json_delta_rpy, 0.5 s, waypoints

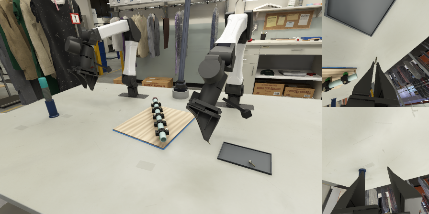R 312 -402 127, 40 -12 -91, 31 95 0, 61. L 511 225 78, 51 -26 -82, 85 28 44, 8. Camera 971 268 381, -84 -35 -41, -37 93 -4

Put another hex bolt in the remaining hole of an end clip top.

{"right": {"position": {"x": 0.2, "y": -0.1, "z": -0.1}, "rotation": {"roll": -0.1, "pitch": 0.0, "yaw": -0.1}}, "left": {"position": {"x": -9.5, "y": -110.9, "z": 8.9}, "rotation": {"roll": -29.6, "pitch": 2.5, "yaw": 2.3}, "grip": 0.00}}
